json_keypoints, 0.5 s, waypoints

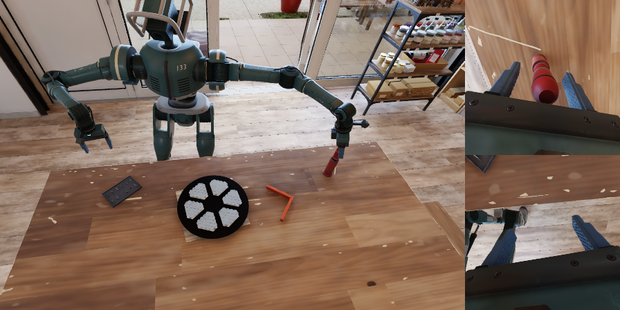R 339 -318 123, 0 0 -100, 31 -95 -1, 92. L 333 783 176, 6 25 -97, 97 -23 0, 70. Base. Camera 1100 282 983, -66 1 -75, -2 100 4
{"right": {"points": [340.0, -318.7, 242.9, 322.2, -265.0, 123.3, 356.6, -371.3, 122.6]}, "left": {"points": [326.0, 752.6, 292.3, 377.1, 772.3, 176.5, 289.7, 793.1, 176.3]}, "base": [0.0, 0.0, 0.000]}

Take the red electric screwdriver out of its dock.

{"right": {"points": [340.0, -319.6, 242.6, 322.8, -264.7, 123.4, 356.2, -371.3, 121.9]}, "left": {"points": [326.4, 753.7, 285.5, 377.8, 773.5, 169.8, 290.3, 794.3, 169.4]}, "base": [0.0, -0.1, 0.000]}
